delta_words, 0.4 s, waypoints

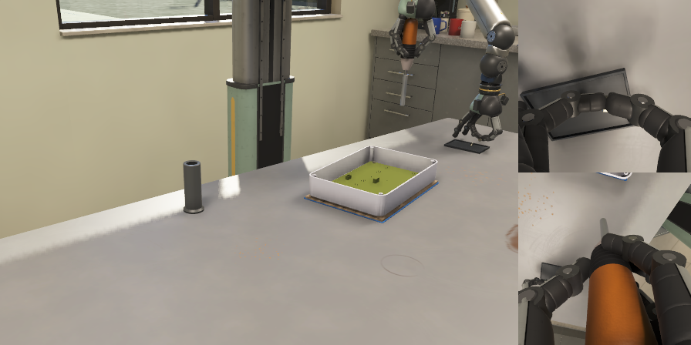R 403 195 1443, -4 100 4, -93 -5 37, 29, tips 0 -20 144, 23 7 146, 0 28 145, -23 6 146. L 696 489 1591, 0 100 0, 47 0 -88, 0, tips 0 10 129, 23 -86 141, 0 -6 131, -23 -84 142. Base. Camera 514, 0 35 94, 100 -1 0

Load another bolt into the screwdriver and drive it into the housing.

R up 1 tipaway 0 close 15t500524489i500489495m500479492r500492496 L up 2t500495497i500502501m500506496r500500500 B500500500
